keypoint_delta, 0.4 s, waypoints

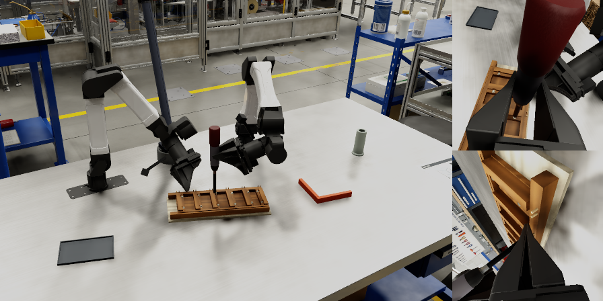R -110 832 1277, 55 58 -60, -27 81 52, 0. L -16 694 1264, -91 37 -17, -19 0 98, 29. Camera 873, 1 48 88, 100 -2 0

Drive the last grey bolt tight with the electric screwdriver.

R500500500501496497499503502 L503500501501500489497500509
